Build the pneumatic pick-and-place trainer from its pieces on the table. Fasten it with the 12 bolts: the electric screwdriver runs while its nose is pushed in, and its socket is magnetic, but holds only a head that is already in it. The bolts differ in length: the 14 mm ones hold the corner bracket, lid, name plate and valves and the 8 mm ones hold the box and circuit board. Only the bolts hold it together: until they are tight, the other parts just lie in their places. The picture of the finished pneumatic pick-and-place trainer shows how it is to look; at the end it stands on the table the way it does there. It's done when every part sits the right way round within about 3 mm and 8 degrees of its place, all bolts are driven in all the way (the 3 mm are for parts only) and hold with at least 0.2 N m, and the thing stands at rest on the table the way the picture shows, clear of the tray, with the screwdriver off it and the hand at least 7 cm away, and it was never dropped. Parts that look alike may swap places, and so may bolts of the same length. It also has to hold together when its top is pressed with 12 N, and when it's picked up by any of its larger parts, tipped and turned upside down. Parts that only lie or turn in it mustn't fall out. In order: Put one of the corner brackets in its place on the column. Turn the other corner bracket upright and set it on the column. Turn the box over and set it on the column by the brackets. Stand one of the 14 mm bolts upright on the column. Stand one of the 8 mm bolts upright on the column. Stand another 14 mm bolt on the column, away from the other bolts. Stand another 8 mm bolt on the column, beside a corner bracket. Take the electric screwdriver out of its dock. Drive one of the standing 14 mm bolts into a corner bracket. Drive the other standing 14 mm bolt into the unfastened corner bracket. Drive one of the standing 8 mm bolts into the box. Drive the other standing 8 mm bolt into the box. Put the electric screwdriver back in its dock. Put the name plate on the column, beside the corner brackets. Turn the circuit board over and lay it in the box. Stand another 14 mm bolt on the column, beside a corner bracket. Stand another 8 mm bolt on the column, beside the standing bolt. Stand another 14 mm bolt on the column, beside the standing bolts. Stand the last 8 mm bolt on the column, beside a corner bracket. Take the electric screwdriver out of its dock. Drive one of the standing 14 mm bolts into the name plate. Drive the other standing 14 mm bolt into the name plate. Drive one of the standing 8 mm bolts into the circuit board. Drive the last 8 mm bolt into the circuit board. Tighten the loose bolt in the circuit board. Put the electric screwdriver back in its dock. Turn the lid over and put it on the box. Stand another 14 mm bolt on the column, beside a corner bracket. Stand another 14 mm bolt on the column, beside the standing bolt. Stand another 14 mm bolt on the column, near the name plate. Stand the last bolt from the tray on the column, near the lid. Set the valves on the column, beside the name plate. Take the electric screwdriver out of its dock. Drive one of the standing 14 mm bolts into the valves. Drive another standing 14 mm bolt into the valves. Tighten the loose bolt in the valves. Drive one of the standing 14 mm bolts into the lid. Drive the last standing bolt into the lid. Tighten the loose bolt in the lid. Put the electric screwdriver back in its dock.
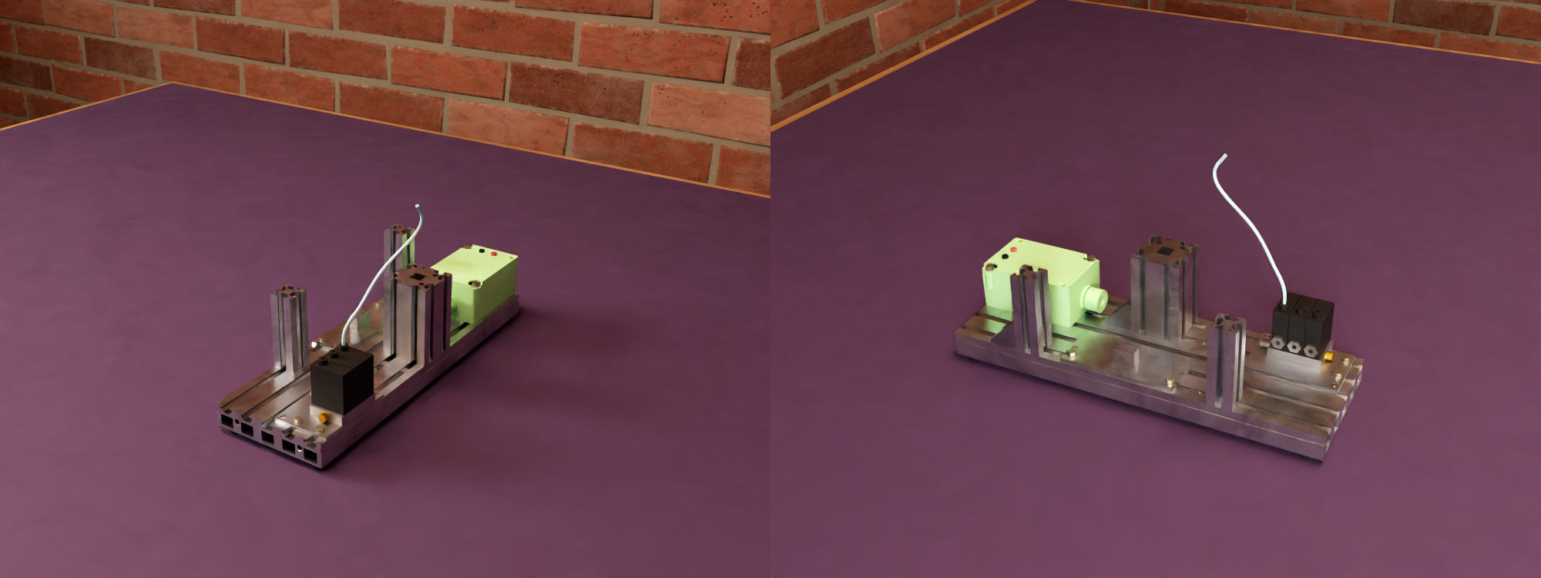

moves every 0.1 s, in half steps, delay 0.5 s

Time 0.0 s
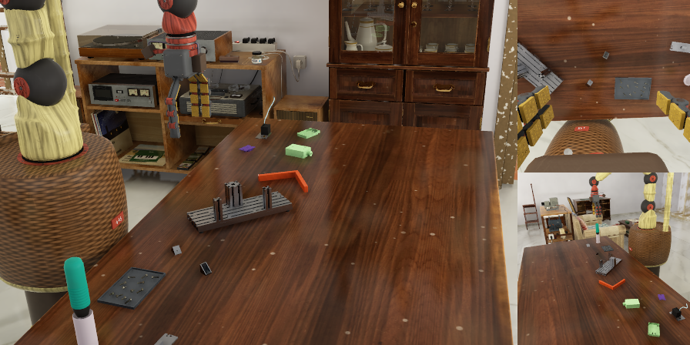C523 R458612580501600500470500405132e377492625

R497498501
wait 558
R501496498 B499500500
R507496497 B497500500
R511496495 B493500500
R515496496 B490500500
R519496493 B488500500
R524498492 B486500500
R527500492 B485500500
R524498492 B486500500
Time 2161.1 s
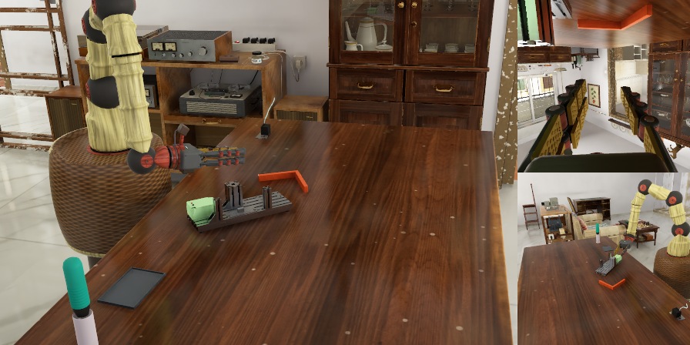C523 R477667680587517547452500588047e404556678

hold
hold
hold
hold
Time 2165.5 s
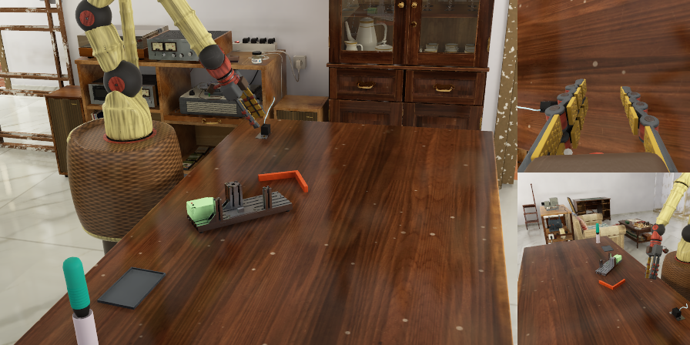C523 R491668769546586523488532406047e396526757

R507496562472436513500
R507500562475436512500
R506506559478434514500
R506506559482434517500
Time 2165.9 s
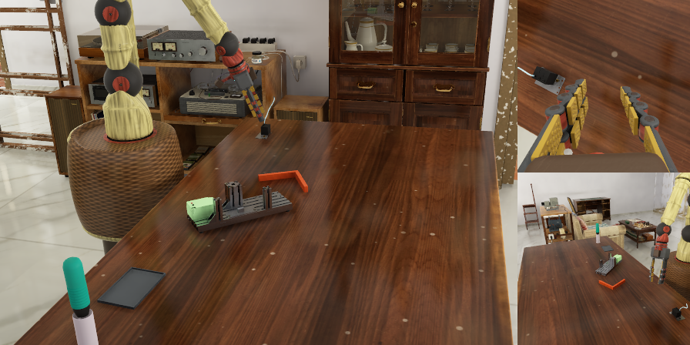C523 R492669784530594516534505406047e407522762

R505508561485436516500
R505508565487442516500
R505514568491454513500
R507522572497476508500
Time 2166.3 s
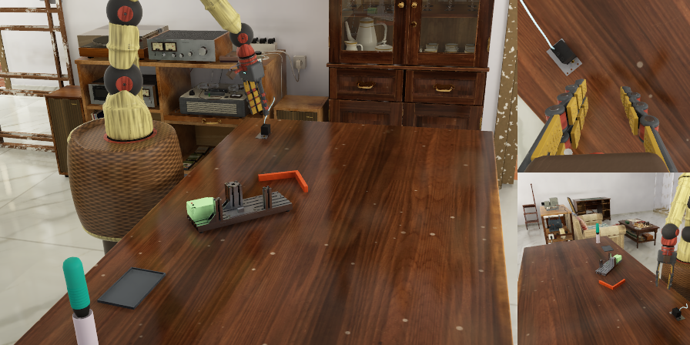C523 R493669797515599508573495431047e416525770

R504528560
R501528532
R498520506
hold
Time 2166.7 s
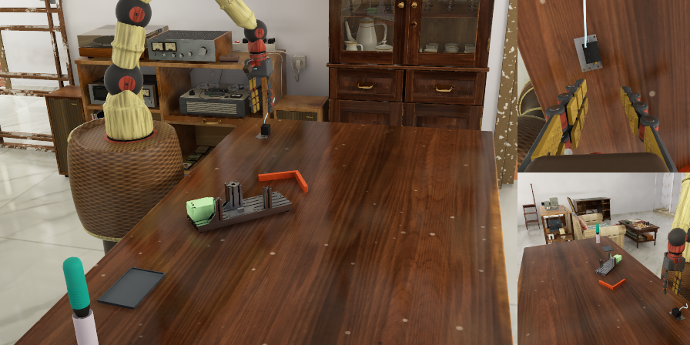C523 R495671809502600502593498464047e426530779

hold
hold
hold
hold
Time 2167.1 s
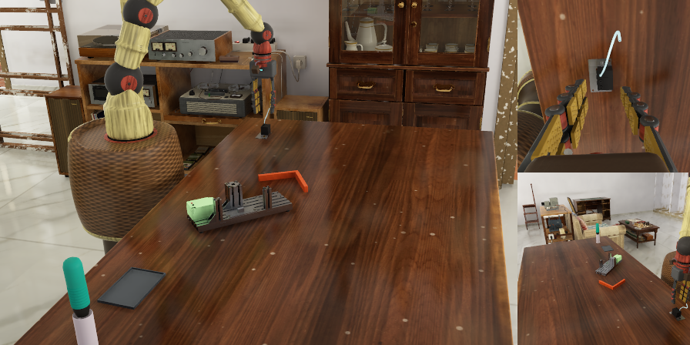C523 R496678819500600500595501470047e431534785

hold
hold
hold
hold
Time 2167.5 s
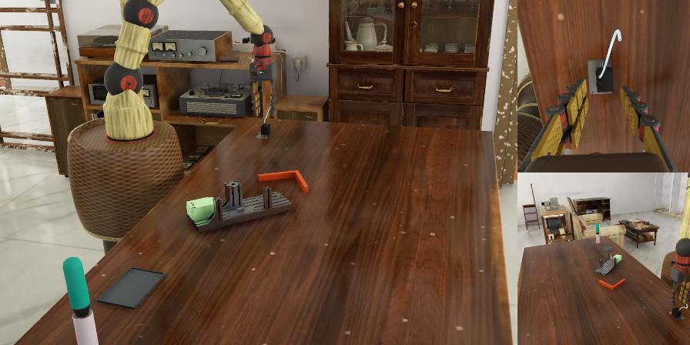C523 R496678818500600501595500469047e431534784

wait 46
R498506499
R499520497
R499536497
R500542500
R498540499501498498500
R497532498
R496528495
R499524497
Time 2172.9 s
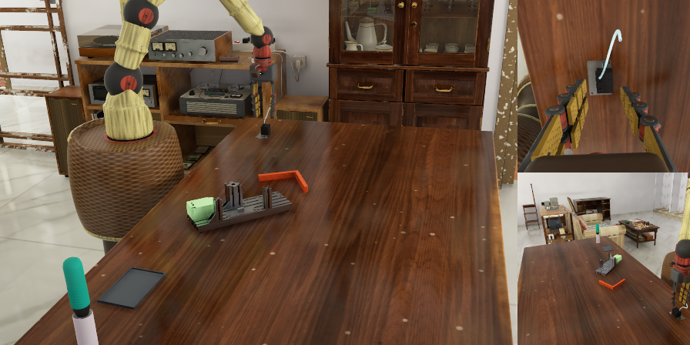C523 R496683818500600501595501469047e434536786

R500518500
R498508499
hold
hold
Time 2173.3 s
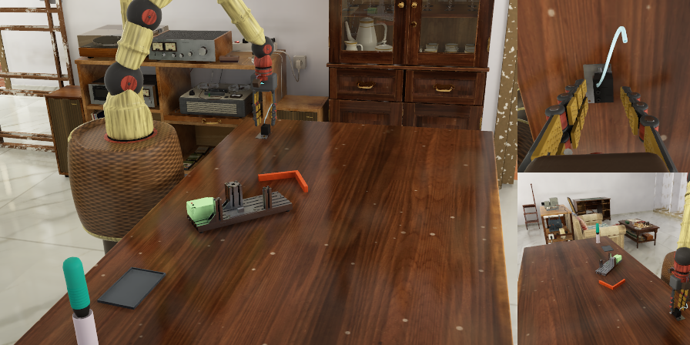C523 R496691818500600501595500470047e438540788

hold
R498496499500500500460
R498496499500500500460
R498496499500500500460
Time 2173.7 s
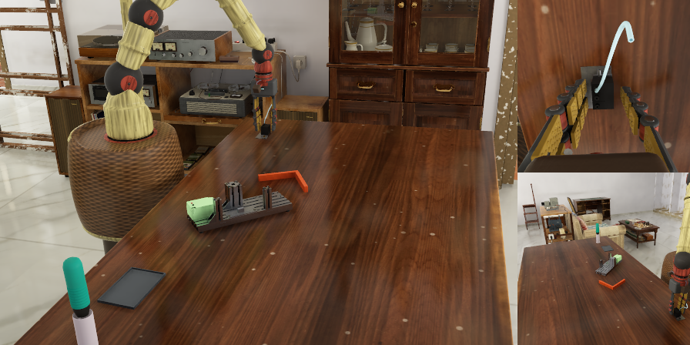C523 R496693818500600502595500470047e440541788

hold
hold
R497498501500500500460
R497498501500500500465
hold
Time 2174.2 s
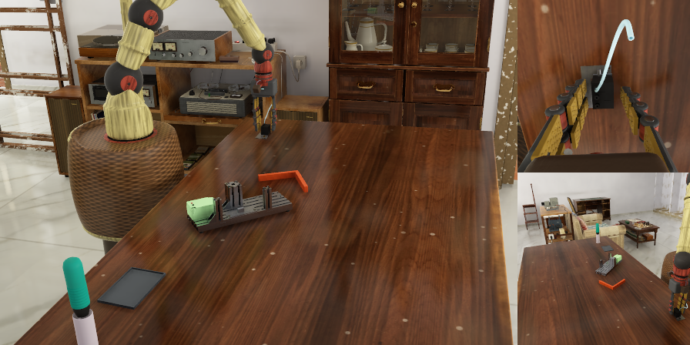C523 R496693818500600502595500470046e439541788

R498496499
hold
hold
hold
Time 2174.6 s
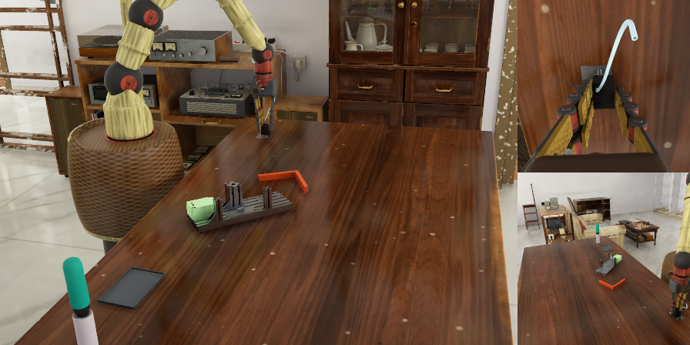C523 R496693818500600501595500470028e440541788

hold
hold
hold
hold
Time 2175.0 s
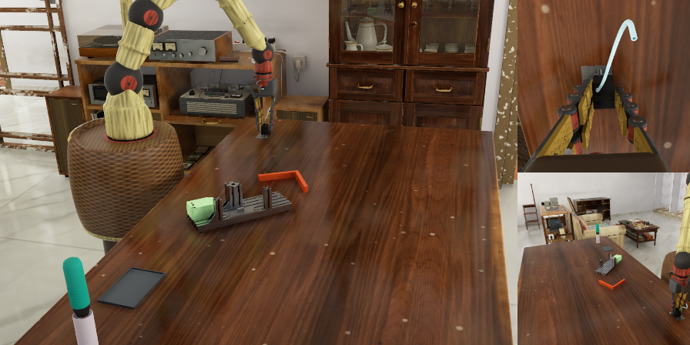C523 R496693818500600501595500470027e440541788

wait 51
R498494499
R497478501
R496462495500504500500
R496454466500518500500
R498460434500534500500
R500464413500552500500
R499468411500566500500
R500474413498572499500
